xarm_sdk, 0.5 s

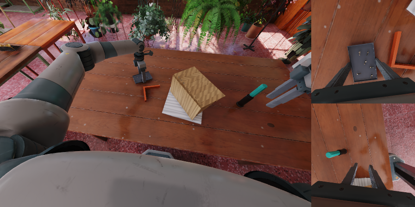R 454 -459 258, 0 0 -100, -93 36 0, 44. L 749 217 25, 0 0 -100, -85 -52 0, 96. Base. Camera 126 9 641, 52 8 -85, 15 -99 0
right.set_servo_cartesian([454.0, -458.7, 257.6, 179.9, -0.1, -111.2])
right.set_gripper_position(290)
left.set_servo_cartesian([748.8, 217.1, 24.5, -179.9, 0.0, -58.4])
left.set_gripper_position(636)
base.move(0.0, 0.0, 0.0)

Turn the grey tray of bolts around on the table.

right.set_servo_cartesian([452.8, -458.6, 258.1, 180.0, -0.1, -111.2])
left.set_servo_cartesian([729.9, 252.3, 43.9, -179.9, -0.1, -27.5])
left.set_gripper_position(569)
base.move(-0.1, 0.1, 0.0)
